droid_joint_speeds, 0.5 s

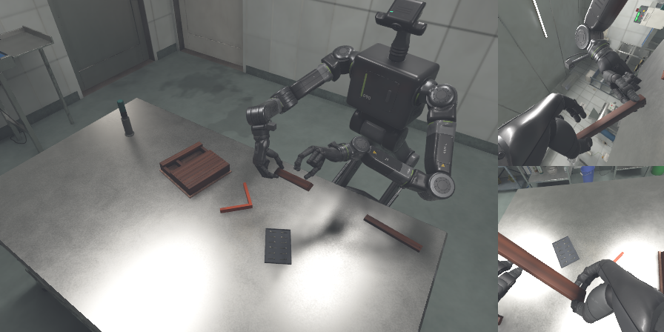R joints 69 14 -39 60 64 -90 47, 596 -53 191, -45 53 -72, 86 4 -51, 22, tips 15 27 124, 24 64 126, 7 64 125, -10 43 56, -21 42 50. L joints 50 31 -57 114 -19 -50 42, 586 54 260, 86 -1 -52, -45 50 -74, 36, tips 15 -21 125, 24 -72 126, 7 -72 126, -10 -41 65, -22 -40 59. Torso joints 276. Base. Camera 1282 555 1059, -49 -55 -68, -75 66 1

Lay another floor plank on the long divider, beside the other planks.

[-0.03, 0.21, -0.05, 0.23, -0.10, -0.05, 0.29, 0.93, 0.000, 0.000, 0.000, 0.000, 0.000, 0.000, 0.000, 0.000, 0.000, 0.000, 0.000, 0.000, 0.000, 0.000, 0.000, 0.07, 0.46, 0.18, 0.41, 0.74, -0.32, 0.03, 0.63, 0.000, 0.000, 0.000, 0.000, 0.000, 0.000, 0.000, 0.000, 0.000, 0.000, 0.002, 0.001, 0.002, 0.002, 0.002, 0.001, 0.000, 0.000, 0.000]
